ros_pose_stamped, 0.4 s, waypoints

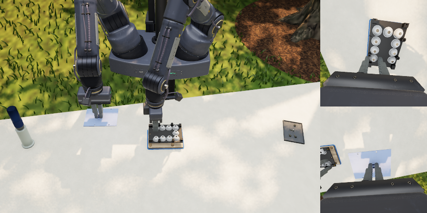R 469 -210 129, 0 0 -100, 6 -100 0, 7. L 443 1 51, 0 0 -100, 99 11 0, 26. Base. Camera 1233 56 920, -72 -3 -69, -5 100 0
right_pose: {position: {x: 0.4693, y: -0.2102, z: 0.1294}, orientation: {x: -0.999, y: -0.032, z: -0.002, w: 0.001}}
right_gripper: {position: 0.0068}
left_pose: {position: {x: 0.4431, y: 0.0008, z: 0.0513}, orientation: {x: 0.669, y: 0.743, z: -0.001, w: 0.003}}
left_gripper: {position: 0.0263}
base: {forward: 0.0000, left: 0.0000, turn_left: 0.000}

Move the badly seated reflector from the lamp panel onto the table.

right_pose: {position: {x: 0.4692, y: -0.2103, z: 0.1295}, orientation: {x: -0.999, y: -0.032, z: 0.002, w: -0.003}}
right_gripper: {position: 0.0000}
left_pose: {position: {x: 0.4429, y: 0.0004, z: 0.0486}, orientation: {x: 0.669, y: 0.743, z: 0.000, w: 0.003}}
left_gripper: {position: 0.0223}
base: {forward: 0.0000, left: -0.0001, turn_left: 0.000}
